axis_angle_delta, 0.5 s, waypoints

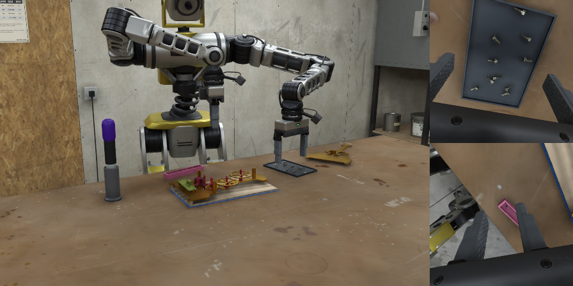R 364 41 156, -1 2 -100, 100 -7 -1, 34. L 410 282 44, 1 0 -100, 44 -90 0, 107. Base. Camera 1698 -257 450, -94 21 -25, 22 98 -1

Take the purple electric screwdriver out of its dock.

right position: 0.0 0.0 0.1
left position: -0.1 0.0 3.8; rotation: -0.19 0.98 0.04 0.2
base: 0.0 0.0 0.0
